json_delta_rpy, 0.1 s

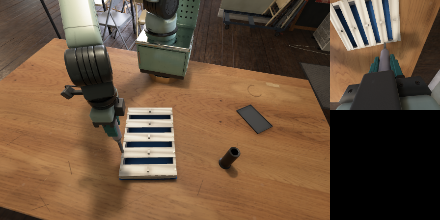R 549 -41 220, 1 0 -100, 97 25 1, 30. Camera 777 154 651, -61 -11 -79, -22 97 4

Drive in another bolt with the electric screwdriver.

{"arm": {"position": {"x": -0.6, "y": -1.0, "z": -1.0}, "grip": 0.00}}
